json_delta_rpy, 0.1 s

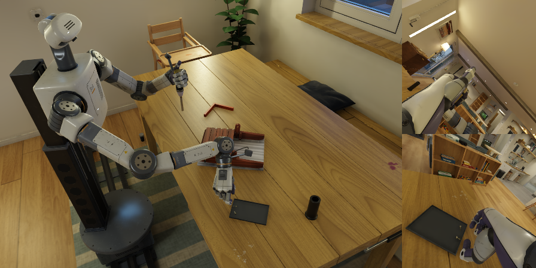R 667 -379 55, 19 -7 -98, -33 -94 0, 16, tips 17 25 106, 17 69 108, 6 44 75, -10 40 66, -21 39 59. L 458 -3 415, -45 -86 23, -87 37 -33, 0, tips 69 -93 80, 22 -49 86, 5 -41 80, -11 -41 78, -29 -44 74. Base. Camera 565 -1159 1037, 0 78 -63, 100 -6 -7

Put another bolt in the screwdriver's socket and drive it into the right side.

{"right": {"position": {"x": 1.3, "y": -0.3, "z": -8.3}, "rotation": {"roll": 0.0, "pitch": 0.0, "yaw": 0.2}, "grip": 0.05, "thumb": {"thumb_x": 0.7, "thumb_y": 6.9, "thumb_z": -2.9}, "index": {"index_x": 1.3, "index_y": -7.4, "index_z": -3.4}, "middle": {"middle_x": 0.0, "middle_y": 0.0, "middle_z": -1.0}, "ring": {"ring_x": 0.1, "ring_y": 0.2, "ring_z": -2.1}, "little": {"little_x": 0.4, "little_y": 0.0, "little_z": -1.5}}}
